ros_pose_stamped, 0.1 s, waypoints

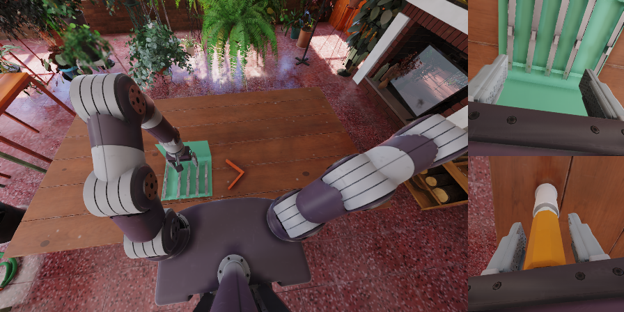R 199 -586 903, 0 -2 -100, 94 33 -1, 57. L 371 184 924, 0 0 -100, 0 100 0, 94. Base. Camera 8 -10 1595, 49 -6 -87, -12 -99 0
right_pose: {position: {x: 0.1992, y: -0.5861, z: 0.9034}, orientation: {x: 0.579, y: 0.815, z: -0.007, w: 0.004}}
right_gripper: {position: 0.0565}
left_pose: {position: {x: 0.3708, y: 0.1835, z: 0.9241}, orientation: {x: -0.001, y: -1.000, z: -0.002, w: 0.001}}
left_gripper: {position: 0.0938}
base: {forward: 0.0000, left: 0.0000, turn_left: 0.000}

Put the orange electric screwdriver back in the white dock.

right_pose: {position: {x: 0.1979, y: -0.5847, z: 0.9429}, orientation: {x: 0.579, y: 0.815, z: -0.005, w: 0.002}}
left_pose: {position: {x: 0.3703, y: 0.1835, z: 0.9243}, orientation: {x: -0.006, y: -1.000, z: 0.002, w: 0.001}}
base: {forward: 0.0002, left: -0.0007, turn_left: 0.000}
